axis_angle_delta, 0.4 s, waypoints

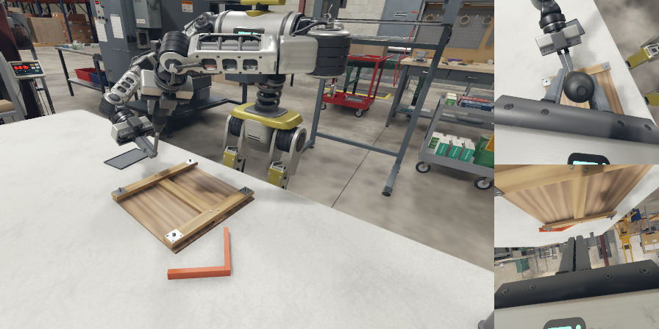R 449 -100 127, 0 84 -54, -100 0 0, 2. L 448 -37 274, -22 -66 -72, -86 48 -18, 36. Base. Camera 857 522 481, -73 -49 -48, -58 82 4

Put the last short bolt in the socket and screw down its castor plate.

right position: 0.0 0.0 0.1; rotation: 0.97 -0.14 -0.22 0.3; gripper: 0.0
left position: 0.1 -0.2 0.1; rotation: -0.01 0.35 0.94 24.3; gripper: 2.6
base: 0.0 0.0 0.0
